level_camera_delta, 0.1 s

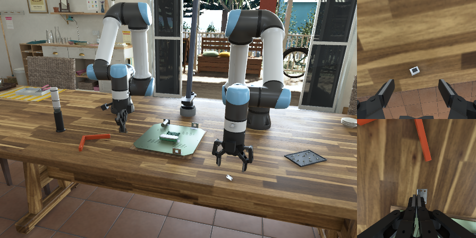R -265 503 1167, -1 100 1, 12 -1 99, 1. L 201 516 848, 0 100 0, 91 0 -42, 85. Camera 1338, 0 37 93, 100 -1 0

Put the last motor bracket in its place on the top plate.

R536504463499508499499 L500500500500500500500
